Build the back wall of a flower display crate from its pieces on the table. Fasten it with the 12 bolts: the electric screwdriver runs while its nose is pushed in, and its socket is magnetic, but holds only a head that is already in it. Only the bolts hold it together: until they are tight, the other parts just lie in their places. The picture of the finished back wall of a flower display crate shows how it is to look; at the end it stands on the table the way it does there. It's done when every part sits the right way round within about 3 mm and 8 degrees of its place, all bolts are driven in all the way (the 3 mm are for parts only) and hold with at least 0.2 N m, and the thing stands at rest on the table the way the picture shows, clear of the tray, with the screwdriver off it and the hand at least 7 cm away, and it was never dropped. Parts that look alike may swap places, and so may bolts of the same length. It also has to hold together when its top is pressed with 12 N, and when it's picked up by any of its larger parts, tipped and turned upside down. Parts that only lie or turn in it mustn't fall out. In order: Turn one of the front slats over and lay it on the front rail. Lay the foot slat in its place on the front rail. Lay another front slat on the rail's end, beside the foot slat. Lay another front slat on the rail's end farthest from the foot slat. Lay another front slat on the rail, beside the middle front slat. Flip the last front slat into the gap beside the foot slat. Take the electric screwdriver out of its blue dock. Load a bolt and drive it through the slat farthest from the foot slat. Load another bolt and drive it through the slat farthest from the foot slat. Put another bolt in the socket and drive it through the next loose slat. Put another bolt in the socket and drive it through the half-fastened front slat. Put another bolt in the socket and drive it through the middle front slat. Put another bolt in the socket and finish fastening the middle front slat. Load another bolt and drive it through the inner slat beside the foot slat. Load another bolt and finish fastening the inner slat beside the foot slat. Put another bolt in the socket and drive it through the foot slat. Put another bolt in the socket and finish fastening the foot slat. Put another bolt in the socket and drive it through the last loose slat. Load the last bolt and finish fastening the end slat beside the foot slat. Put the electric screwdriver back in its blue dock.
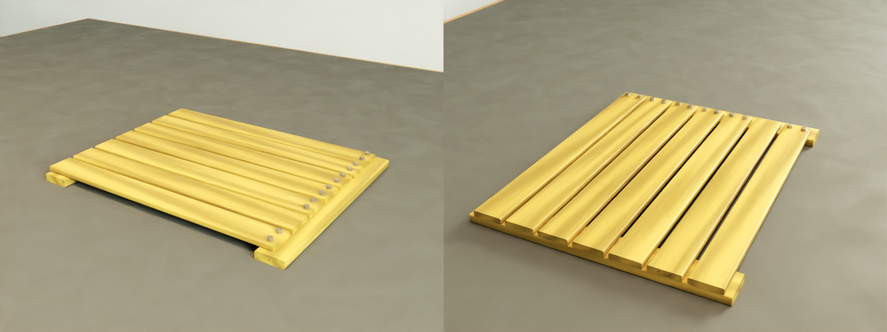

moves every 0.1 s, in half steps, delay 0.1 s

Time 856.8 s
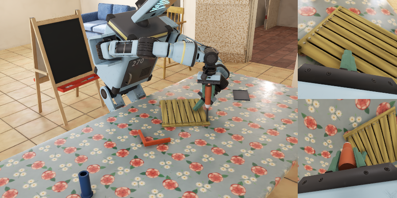C525 R572665594501600503403501526034e496600601 L558699623430566474466500594000e595646712

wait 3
R499504498
R499494498
R499484498
R499476498
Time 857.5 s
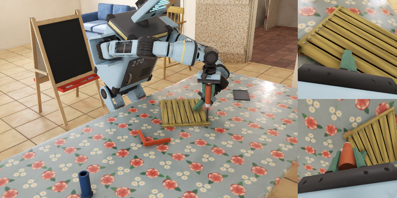C525 R572664594501600503403500526034e495599601 L558699623430566474466500594000e595646712

R500466500
R499470503
R500472500 L499502503
R500464500 L501496502
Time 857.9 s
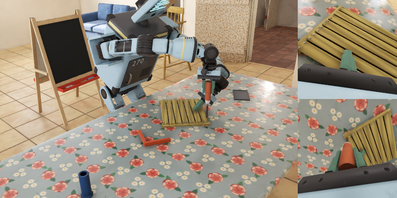C525 R571658594501600502404500526034e495596602 L558699623430566474466500594000e595646712

R500460500 L501484502
R500464500 L503468503
R501476502 L508456508
L518448516
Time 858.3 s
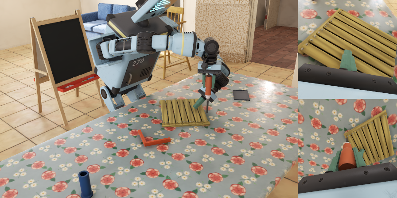C525 R571651594501600502404500526034e495593603 L559692624430567474465500594000e597643714

L525442526500502500500
L532438534
L536438537500500500540
L535444535
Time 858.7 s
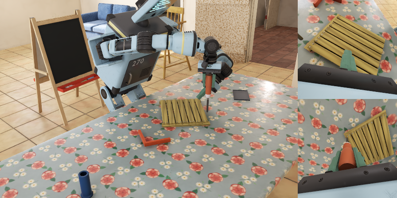C525 R572651594501600502404500526034e495593603 L566679631430567474466500594003e602637721

L528454529
L520468520
L510482513
L505492507
